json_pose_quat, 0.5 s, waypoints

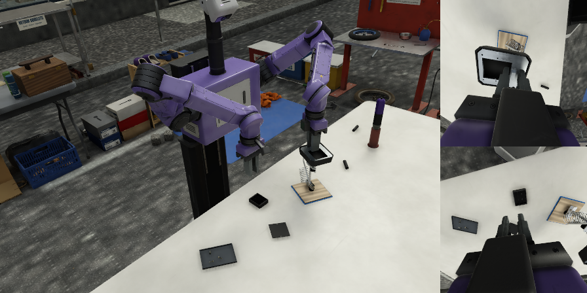R 370 -153 934, 0 1 -100, 3 100 1, 20. L 470 68 970, 0 0 -100, -90 44 0, 20. Base. Camera 1079 -856 1700, -65 52 -55, 67 74 -9
{"right": {"position": [0.370, -0.153, 0.934], "rotation": [0.001, -0.014, -1.000, -0.004], "gripper": 0.020}, "left": {"position": [0.470, 0.068, 0.970], "rotation": [0.000, -0.530, 0.848, 0.000], "gripper": 0.020}, "base": [0.000, 0.000, 0.000]}

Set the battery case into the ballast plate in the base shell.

{"right": {"position": [0.369, -0.145, 0.918]}, "left": {"position": [0.472, 0.076, 1.001], "rotation": [-0.003, -0.545, 0.839, 0.004]}}
